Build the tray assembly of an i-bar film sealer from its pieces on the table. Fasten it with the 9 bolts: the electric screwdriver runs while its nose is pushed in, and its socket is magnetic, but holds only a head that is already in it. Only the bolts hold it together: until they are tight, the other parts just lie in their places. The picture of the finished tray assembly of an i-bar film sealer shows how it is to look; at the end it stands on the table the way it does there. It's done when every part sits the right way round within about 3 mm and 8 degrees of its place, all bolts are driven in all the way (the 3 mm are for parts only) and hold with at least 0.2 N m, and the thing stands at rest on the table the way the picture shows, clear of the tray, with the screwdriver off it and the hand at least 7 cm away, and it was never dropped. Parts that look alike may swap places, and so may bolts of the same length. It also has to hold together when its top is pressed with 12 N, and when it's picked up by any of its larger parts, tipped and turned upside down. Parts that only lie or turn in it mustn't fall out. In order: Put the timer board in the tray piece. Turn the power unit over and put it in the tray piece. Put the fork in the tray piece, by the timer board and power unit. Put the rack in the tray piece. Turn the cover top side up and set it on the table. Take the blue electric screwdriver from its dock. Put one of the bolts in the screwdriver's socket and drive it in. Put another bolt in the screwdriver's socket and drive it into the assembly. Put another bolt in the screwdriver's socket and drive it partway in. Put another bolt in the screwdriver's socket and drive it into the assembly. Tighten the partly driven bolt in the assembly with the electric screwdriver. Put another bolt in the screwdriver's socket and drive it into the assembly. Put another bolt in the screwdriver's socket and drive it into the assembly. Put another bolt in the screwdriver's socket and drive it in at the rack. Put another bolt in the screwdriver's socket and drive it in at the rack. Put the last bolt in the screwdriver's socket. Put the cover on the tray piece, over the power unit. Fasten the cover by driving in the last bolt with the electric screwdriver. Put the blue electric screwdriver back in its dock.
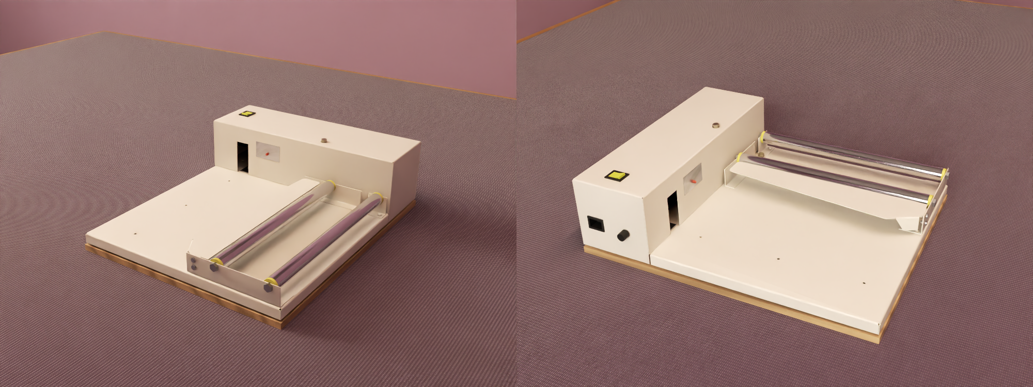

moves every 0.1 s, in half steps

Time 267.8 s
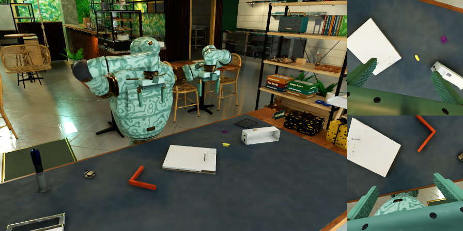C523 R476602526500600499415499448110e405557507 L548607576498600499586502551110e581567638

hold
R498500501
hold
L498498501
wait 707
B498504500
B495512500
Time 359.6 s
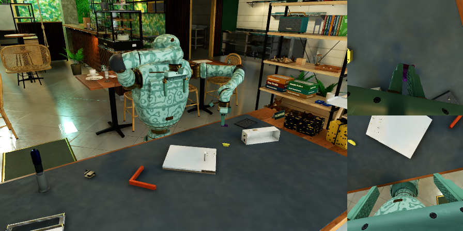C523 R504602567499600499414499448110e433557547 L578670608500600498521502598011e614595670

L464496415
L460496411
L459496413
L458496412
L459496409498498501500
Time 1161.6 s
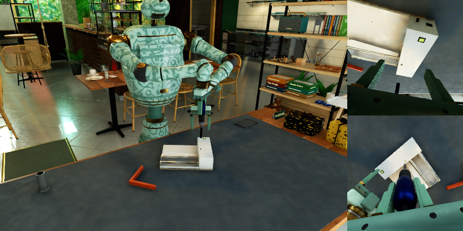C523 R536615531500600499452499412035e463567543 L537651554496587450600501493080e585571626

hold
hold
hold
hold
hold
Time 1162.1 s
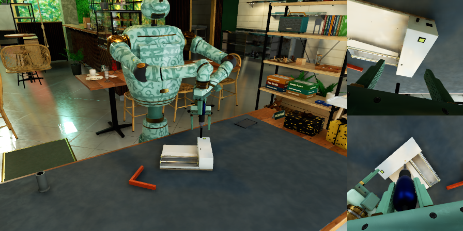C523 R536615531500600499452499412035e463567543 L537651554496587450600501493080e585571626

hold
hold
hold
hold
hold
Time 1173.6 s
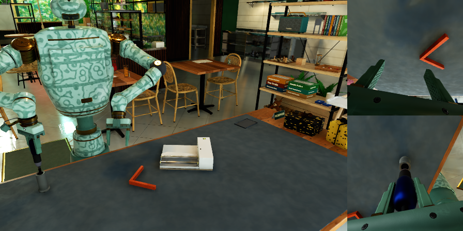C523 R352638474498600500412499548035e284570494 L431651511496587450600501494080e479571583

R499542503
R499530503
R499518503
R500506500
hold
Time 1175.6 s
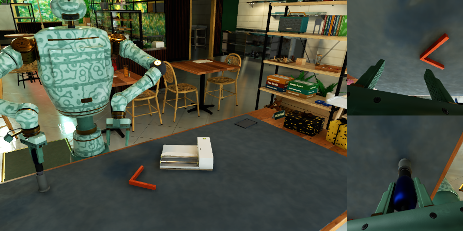C523 R352648474498600499412499548035e286575496 L431651511496587450600501494080e479571583

hold
hold
hold
hold
hold
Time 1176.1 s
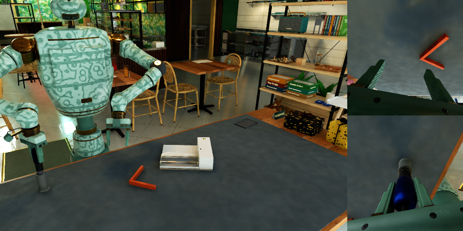C523 R352647474498600499412499548035e285575496 L431651511496587450600501494080e479571583

hold
hold
hold
hold
hold
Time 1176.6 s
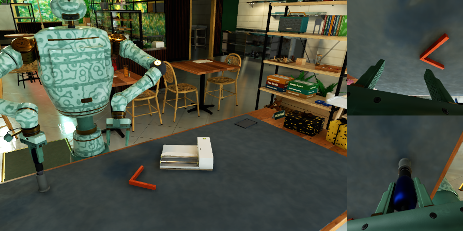C523 R352647474498600499412499548035e285575496 L431651511496587450600501494080e479571583

R499498503
R499500503
R499502503
R501496502500500500500
hold
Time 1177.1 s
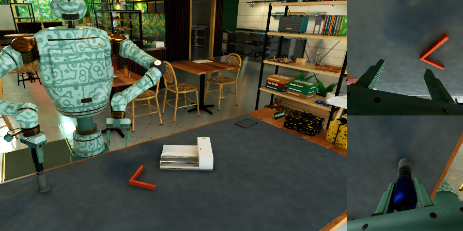C523 R352647474498600499412499548035e285575496 L431651511496587450600501494080e479571583

hold
hold
hold
hold
hold
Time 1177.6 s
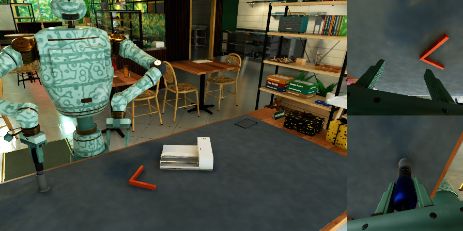C523 R352647474498600499412499548035e285575496 L431651511496587450600501494080e479571583

hold
hold
R499498503
hold
R497498504502500499500
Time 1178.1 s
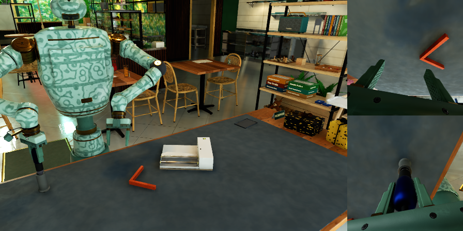C523 R352647474498600499412499548035e285575496 L431651511496587450600501494080e479571583

R497500504
R501498502500500500500
R499496503
hold
hold
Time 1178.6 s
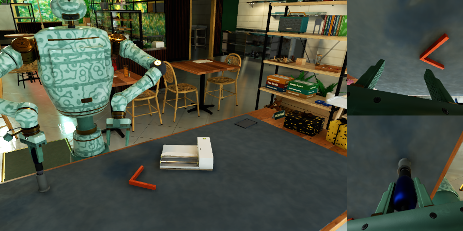C523 R352647474499600499412499548035e285575496 L431651511496587450600501494080e479571583

hold
hold
hold
hold
hold
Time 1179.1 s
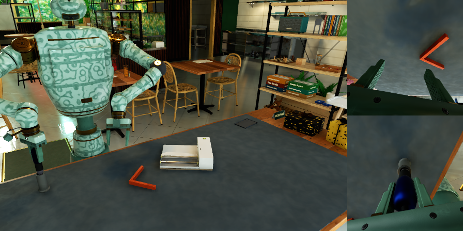C523 R352647474499600499412499548035e285575496 L431651511496587450600501494080e479571583

R499500503502500499517
hold
hold
hold
R498496501
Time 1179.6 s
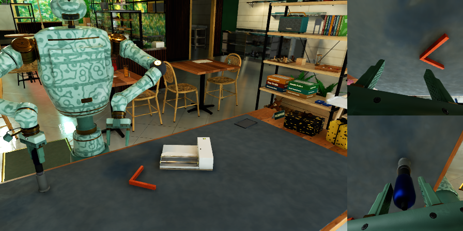C523 R352647474499600500412499548052e285575496 L431651511496587450600501494080e479571583

R499492503
R499484503500500500504
R499470503
R501454502
R503440501
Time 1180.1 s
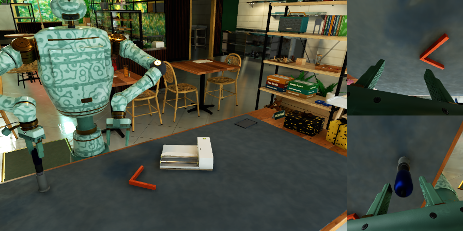C523 R352639474499600499412500548056e283572495 L431651511496587450600501494080e479571583

R503432501500500500504
R501434502
R498448501
R500464500
R500478500
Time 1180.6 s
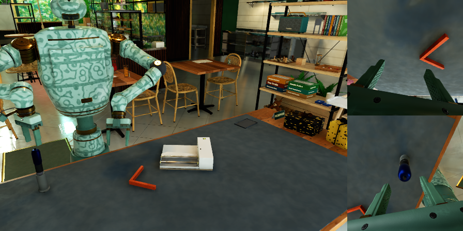C523 R352625474499600499412500548060e282565493 L431651511496587450600501494080e479571583

hold
hold
hold
hold
hold
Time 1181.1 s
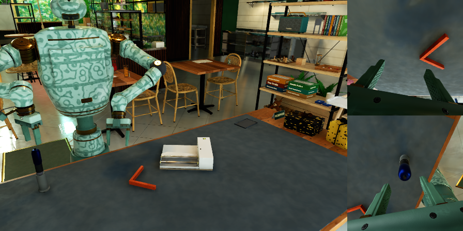C523 R352625474499600500412499548060e282564493 L431651511496587450600501494080e479571583

hold
hold
hold
hold
hold
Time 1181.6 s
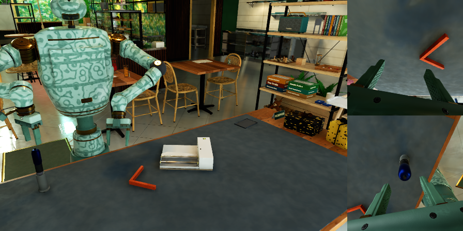C523 R352625474499600500412499548060e282564493 L431651511496587450600501494080e479571583

hold
hold
hold
hold
hold
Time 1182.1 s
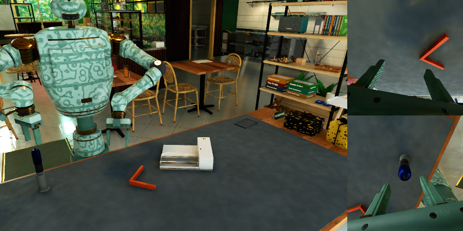C523 R352625474499600500412499548060e282564493 L431651511496587450600501494080e479571583

hold
hold
hold
hold
hold
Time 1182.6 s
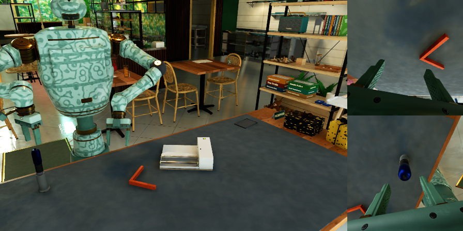C523 R352625474499600500412499548060e282564493 L431651511496587450600501494080e479571583

hold
hold
hold
hold
hold
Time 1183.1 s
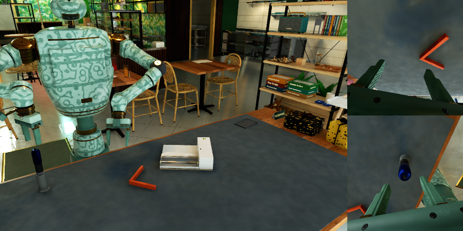C523 R352625474499600500412499548060e282564493 L431651511496587450600501494080e479571583

hold
hold
hold
hold
hold
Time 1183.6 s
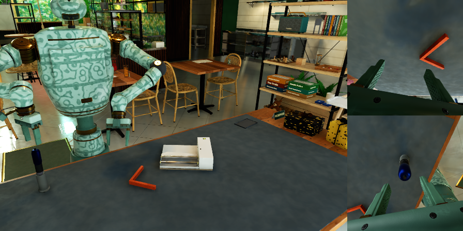C523 R352625474499600500412499548060e282564493 L431651511496587450600501494080e479571583

hold
hold
hold
hold
hold
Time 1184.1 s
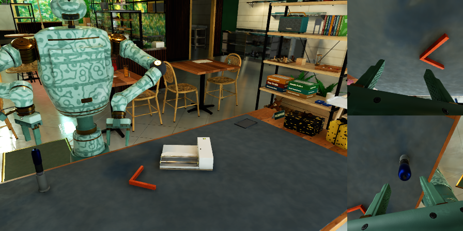C523 R352625474499600500412499548060e282564493 L431651511496587450600501494080e479571583

hold
hold
hold
hold
hold
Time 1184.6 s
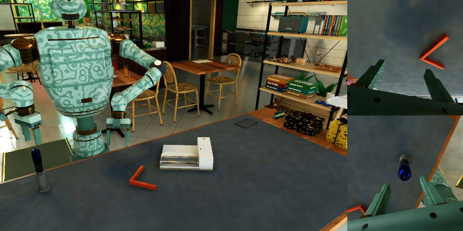C523 R352625474499600500412499548060e282564493 L431651511496587450600501494080e479571583

hold
hold
hold
hold
hold
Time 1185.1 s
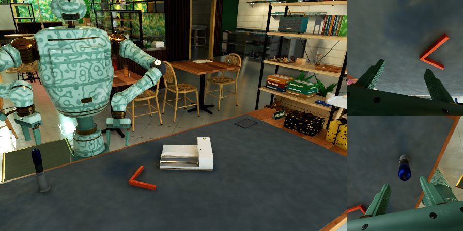C523 R352625474499600500412499548060e282564493 L431651511496587450600501494080e479571583

hold
hold
hold
hold
hold
